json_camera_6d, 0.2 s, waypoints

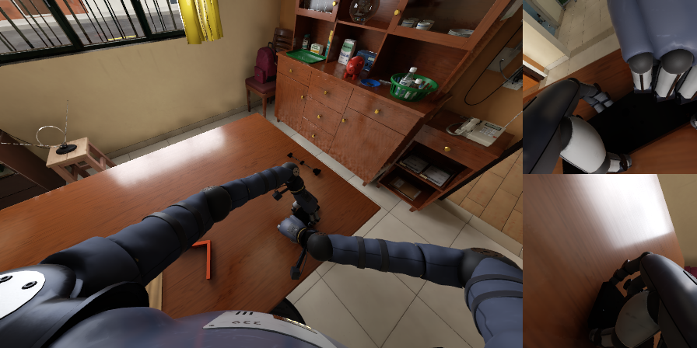R 113 234 686, 22 39 89, -78 -48 40, 43, tips 13 7 124, 15 86 125, 7 45 63, -10 43 56, -22 42 51. L 173 182 737, -1 68 73, -78 -47 42, 65, tips 15 -8 125, 23 -87 126, 6 -87 125, -9 -40 58, -21 -40 53. Base. Head 9 50. Camera 698, 0 -64 -77
{"right": {"position": [0.113, 0.234, 0.686], "rotation": [-0.590, 0.782, -0.202, -0.778, -0.484, 0.401], "gripper": 0.043, "thumb": [0.013, 0.007, 0.124], "index": [0.015, 0.086, 0.125], "middle": [0.007, 0.045, 0.063], "ring": [-0.010, 0.043, 0.056], "little": [-0.022, 0.042, 0.051]}, "left": {"position": [0.173, 0.182, 0.737], "rotation": [-0.628, 0.563, -0.537, -0.778, -0.466, 0.421], "gripper": 0.065, "thumb": [0.015, -0.008, 0.125], "index": [0.023, -0.087, 0.126], "middle": [0.006, -0.087, 0.125], "ring": [-0.009, -0.040, 0.058], "little": [-0.021, -0.040, 0.053]}, "base": [0.000, 0.000, 0.000], "head": [0.163, 0.873]}

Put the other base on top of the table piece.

{"right": {"position": [0.113, 0.234, 0.686], "rotation": [-0.591, 0.781, -0.202, -0.778, -0.485, 0.400], "gripper": 0.028, "thumb": [0.014, 0.028, 0.122], "index": [0.016, 0.066, 0.123], "middle": [0.007, 0.045, 0.063], "ring": [-0.011, 0.044, 0.055], "little": [-0.021, 0.041, 0.051]}, "left": {"position": [0.173, 0.182, 0.736], "rotation": [-0.628, 0.563, -0.537, -0.778, -0.465, 0.421], "gripper": 0.050, "thumb": [0.018, -0.048, 0.116], "index": [0.022, -0.068, 0.124], "middle": [0.005, -0.065, 0.120], "ring": [-0.010, -0.043, 0.056], "little": [-0.021, -0.042, 0.051]}, "base": [0.000, 0.000, 0.000], "head": [0.161, 0.873]}
